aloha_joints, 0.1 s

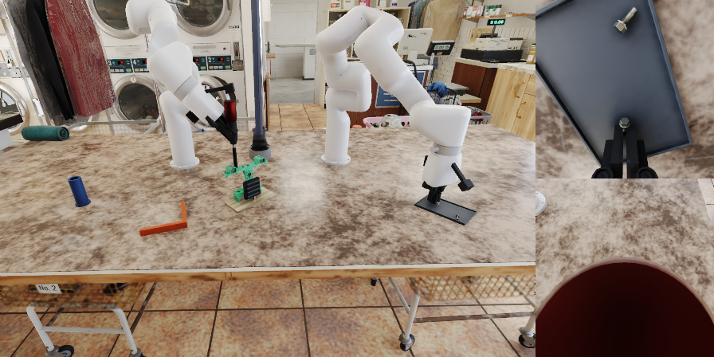R joints 24 -22 -2 144 50 51 84, 394 -76 253, 2 66 -75, 100 -4 0, 29. L joints -150 -34 118 131 47 42 -48, 434 570 31, -1 0 -100, 29 -96 0, 3. Camera 1271 55 525, -89 -2 -45, 0 100 -3
[-2.622, -0.596, 2.067, 2.283, 0.816, 0.737, -0.846, 0.03, 0.426, -0.377, -0.044, 2.508, 0.872, 0.886, 1.461, 0.33]

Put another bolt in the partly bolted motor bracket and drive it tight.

[-2.607, -0.563, 2.043, 2.285, 0.768, 0.745, -0.817, 0.00, 0.427, -0.377, -0.041, 2.511, 0.871, 0.881, 1.461, 0.00]
